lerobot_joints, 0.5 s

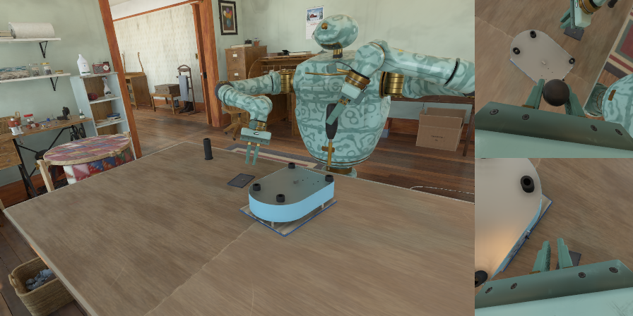R joints 99 41 -97 116 89 -93 -111, 532 -154 134, 41 1 -91, 56 -79 25, 15. L joints 108 51 -74 120 131 -91 26, 451 118 307, 15 -47 -87, -95 -30 0, 37. Torso joints 255. Base. Camera 1301 439 535, -71 -61 -37, -63 78 -8
{"right_j1.pos": 99.0, "right_j2.pos": 40.9, "right_j3.pos": -96.6, "right_j4.pos": 115.6, "right_j5.pos": 88.7, "right_j6.pos": -92.8, "right_j7.pos": -111.2, "right_grip.pos": 14, "left_j1.pos": 107.6, "left_j2.pos": 51.4, "left_j3.pos": -74.3, "left_j4.pos": 120.4, "left_j5.pos": 131.2, "left_j6.pos": -90.5, "left_j7.pos": 26.1, "left_grip.pos": 34, "t1.pos": 254.9, "forward.pos": 0.0, "left.pos": 0.0, "turn_left.pos": 0.0}

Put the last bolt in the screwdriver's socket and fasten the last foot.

{"right_j1.pos": 99.7, "right_j2.pos": 42.2, "right_j3.pos": -99.2, "right_j4.pos": 108.8, "right_j5.pos": 106.2, "right_j6.pos": -99.1, "right_j7.pos": -130.4, "right_grip.pos": 14, "left_j1.pos": 104.7, "left_j2.pos": 52.1, "left_j3.pos": -74.9, "left_j4.pos": 121.9, "left_j5.pos": 127.9, "left_j6.pos": -88.6, "left_j7.pos": 25.3, "left_grip.pos": 25, "t1.pos": 255.0, "forward.pos": 0.0, "left.pos": 0.0, "turn_left.pos": 0.0}
